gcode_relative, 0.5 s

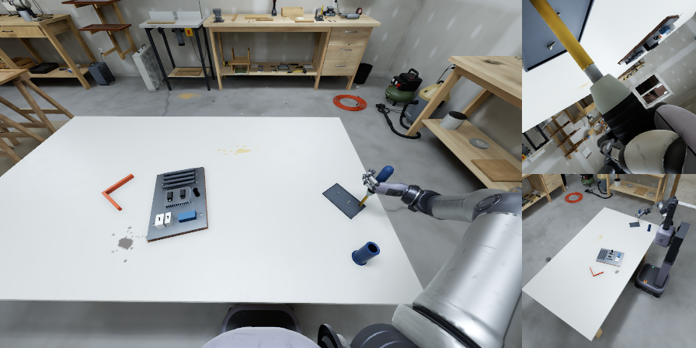R 549 -403 907, 99 12 -8, -13 98 -15, 0, tips 14 55 98, 18 60 105, 4 32 102, -10 44 101. Base. Head 0 50. Camera 129 -3 1405, 65 0 -76, 0 -100 0

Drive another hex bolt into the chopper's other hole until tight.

G91 G1 X-0.1 Y-0.8 Z0.3 A0.1 B-0.1 C-1.2 S0.0
